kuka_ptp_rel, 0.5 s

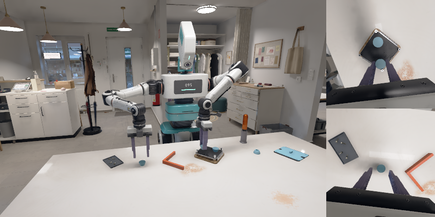R joints 66 70 -75 109 80 -85 41, 414 -358 64, 1 0 -100, 6 100 1, 62. L joints 114 4 -129 101 -69 52 -12, 395 14 69, 0 0 -100, 100 -5 0, 37. Torso joints 330. Base. Camera 1289 -387 535, -96 17 -24, 18 98 -2

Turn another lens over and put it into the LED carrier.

L: PTP_REL {A1 -2.23, A2 -1.08, A3 -1.43, A4 -1.08, A5 -1.82, A6 -1.68, A7 0.82}
L: GRIP(30.9)
